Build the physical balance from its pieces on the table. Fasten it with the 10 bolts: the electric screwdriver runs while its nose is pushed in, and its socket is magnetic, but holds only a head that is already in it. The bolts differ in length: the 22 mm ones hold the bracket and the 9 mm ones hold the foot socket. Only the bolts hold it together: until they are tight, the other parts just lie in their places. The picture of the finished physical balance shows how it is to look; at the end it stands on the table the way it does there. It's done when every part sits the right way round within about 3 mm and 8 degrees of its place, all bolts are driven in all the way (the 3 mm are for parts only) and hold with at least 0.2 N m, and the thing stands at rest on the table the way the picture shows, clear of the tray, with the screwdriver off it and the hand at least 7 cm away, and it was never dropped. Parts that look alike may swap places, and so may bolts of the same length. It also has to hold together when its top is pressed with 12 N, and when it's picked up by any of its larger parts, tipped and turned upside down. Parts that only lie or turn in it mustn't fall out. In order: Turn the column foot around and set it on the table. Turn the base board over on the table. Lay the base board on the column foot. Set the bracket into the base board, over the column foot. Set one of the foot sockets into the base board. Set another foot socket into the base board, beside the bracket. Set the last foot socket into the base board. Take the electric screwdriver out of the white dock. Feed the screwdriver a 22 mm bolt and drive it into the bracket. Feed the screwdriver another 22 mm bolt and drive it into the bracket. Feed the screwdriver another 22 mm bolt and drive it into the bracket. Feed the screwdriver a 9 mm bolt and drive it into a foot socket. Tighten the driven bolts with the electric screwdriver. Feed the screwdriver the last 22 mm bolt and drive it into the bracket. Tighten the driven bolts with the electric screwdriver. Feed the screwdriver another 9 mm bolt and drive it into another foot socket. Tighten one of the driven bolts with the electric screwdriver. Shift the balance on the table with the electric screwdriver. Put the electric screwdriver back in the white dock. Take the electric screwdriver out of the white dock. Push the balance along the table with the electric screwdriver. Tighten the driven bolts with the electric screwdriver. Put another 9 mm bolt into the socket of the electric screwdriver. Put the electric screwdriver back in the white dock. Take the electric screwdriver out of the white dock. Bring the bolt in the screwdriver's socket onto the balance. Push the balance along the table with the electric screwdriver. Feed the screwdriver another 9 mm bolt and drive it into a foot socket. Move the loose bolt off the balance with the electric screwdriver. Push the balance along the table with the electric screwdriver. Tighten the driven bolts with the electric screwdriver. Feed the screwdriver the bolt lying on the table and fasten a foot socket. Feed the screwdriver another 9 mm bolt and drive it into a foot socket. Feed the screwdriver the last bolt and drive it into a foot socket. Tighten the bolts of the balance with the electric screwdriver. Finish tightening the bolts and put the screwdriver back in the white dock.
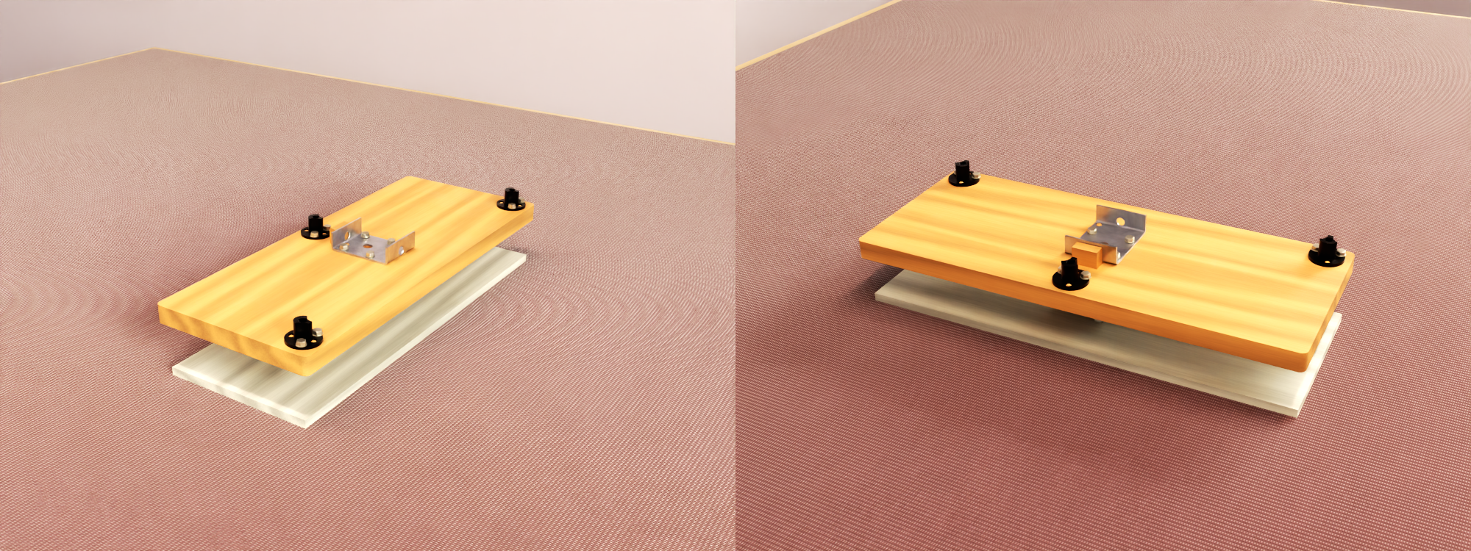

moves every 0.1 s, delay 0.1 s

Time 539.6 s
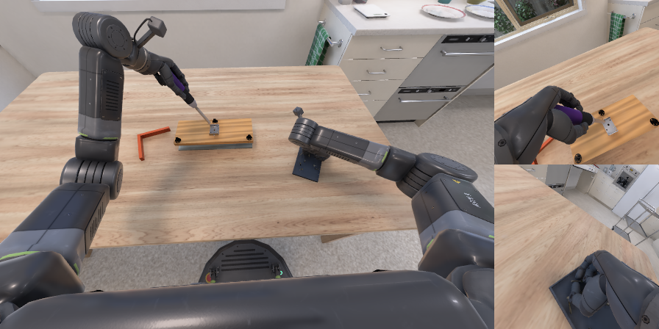C557 R568642351499599517599499513001t518535606i518559608m506544574r490540566l479539559e605586293 L449586373534594493504491400022t521473624i525435626m506436625r490457556l478458551e413590295 E497553

R500500499
R500501499t500500501i500499500
R500502499t500504500i501495500
hold
Ri500495500
R500501499i500496501
Rt500501501
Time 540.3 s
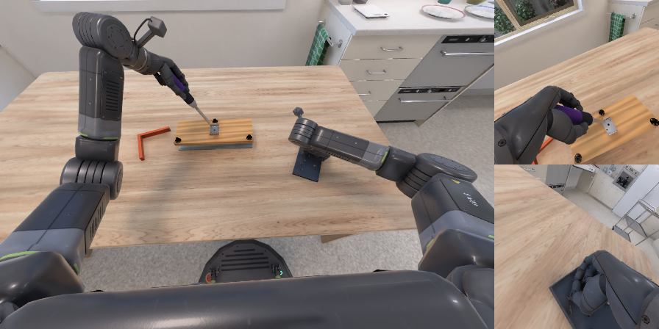C557 R568642351499598517599499513000t518539606i519553607m506544574r490540566l479539559e605586293 L449586373534594493504491400022t521473624i525435626m506436625r490457556l478458551e413590295 E497553

Rt500498500i500501500
R499500499t500501499i500498499m500500499r500500498l500500499
R500497499m500500497r500500497l500500497
R500495499i500498499r500500497
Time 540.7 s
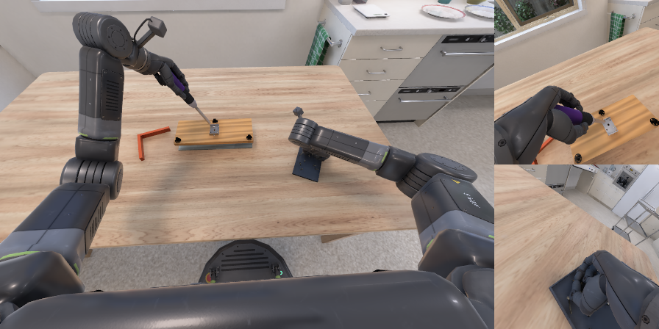C557 R568642351499599517599499513000t518539605i519553607m506544574r490540566l478539559e605586293 L449586373534594493504491400022t521473624i525435626m506436625r490457556l478458551e413590295 E497553

R500494499t500503499i500498499m500500497r500500497l501501498
Rm500500497r500500497l501501498
Rm500500497l500501498
R500498499m500500497r500501498l500500498
